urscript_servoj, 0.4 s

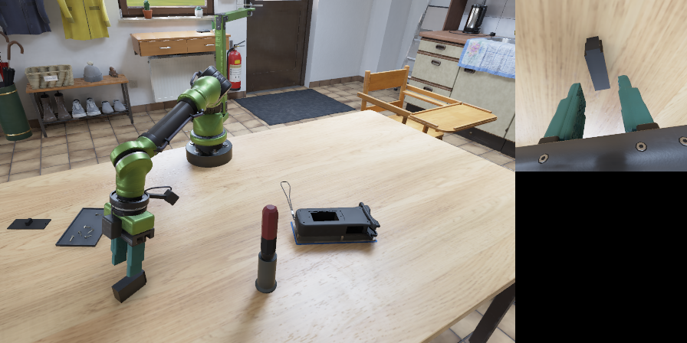R joints 58 61 -48 59 20 72 -8, 84 -605 80, -8 -24 -97, 94 -35 1, 40. Camera 453 -982 584, -22 83 -52, 96 28 3
servoj([1.0105, 1.0703, -0.8415, 1.0253, 0.3432, 1.2587, -0.1345])
rq_move(147)

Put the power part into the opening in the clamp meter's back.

servoj([1.0172, 1.0779, -0.8340, 1.0232, 0.3511, 1.2469, -0.1295])
